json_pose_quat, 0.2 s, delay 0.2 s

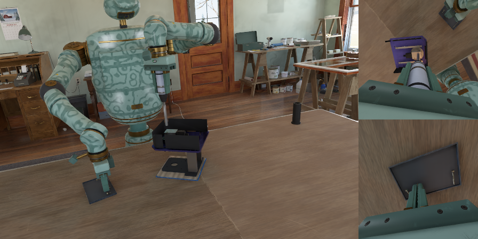R 562 -187 15, 0 0 -100, -99 -14 0, 2. L 507 75 330, 1 0 -100, -76 -64 0, 36. Base. Camera 1404 -89 537, -91 22 -34, 27 96 -9
{"right": {"position": [0.562, -0.187, 0.015], "rotation": [0.001, 0.757, -0.654, 0.001], "gripper": 0.002}, "left": {"position": [0.507, 0.075, 0.330], "rotation": [0.000, 0.907, -0.421, 0.004], "gripper": 0.036}, "base": [0.000, 0.000, 0.000]}

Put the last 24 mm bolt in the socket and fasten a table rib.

{"right": {"position": [0.562, -0.187, 0.028], "rotation": [-0.007, 0.755, -0.656, -0.003], "gripper": 0.000}, "left": {"position": [0.506, 0.072, 0.344], "rotation": [0.001, 0.901, -0.433, 0.004], "gripper": 0.026}}
